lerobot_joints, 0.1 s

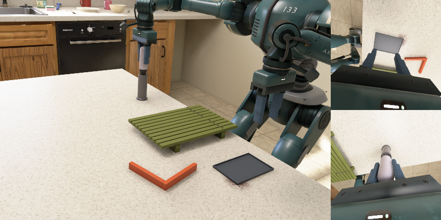R joints 98 57 -98 96 94 -88 37, 481 -307 170, 0 0 -100, 3 -100 0, 34. L joints 70 57 -60 101 81 -105 132, 460 304 172, 0 0 -100, 100 3 0, 50. Torso joints 346. Base. Camera 1098 768 485, -52 -76 -39, -84 54 7
{"right_j1.pos": 97.9, "right_j2.pos": 57.2, "right_j3.pos": -97.7, "right_j4.pos": 96.0, "right_j5.pos": 94.2, "right_j6.pos": -88.4, "right_j7.pos": 36.8, "right_grip.pos": 31, "left_j1.pos": 69.5, "left_j2.pos": 56.6, "left_j3.pos": -59.6, "left_j4.pos": 101.4, "left_j5.pos": 81.4, "left_j6.pos": -104.8, "left_j7.pos": 132.2, "left_grip.pos": 46, "t1.pos": 346.5, "forward.pos": 0.0, "left.pos": 0.0, "turn_left.pos": 0.0}

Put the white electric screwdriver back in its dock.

{"right_j1.pos": 97.6, "right_j2.pos": 57.4, "right_j3.pos": -97.7, "right_j4.pos": 96.2, "right_j5.pos": 94.1, "right_j6.pos": -88.2, "right_j7.pos": 36.8, "right_grip.pos": 0, "left_j1.pos": 69.5, "left_j2.pos": 56.7, "left_j3.pos": -59.6, "left_j4.pos": 101.4, "left_j5.pos": 81.4, "left_j6.pos": -104.7, "left_j7.pos": 132.2, "left_grip.pos": 46, "t1.pos": 346.6, "forward.pos": 0.0, "left.pos": 0.0, "turn_left.pos": 0.0}
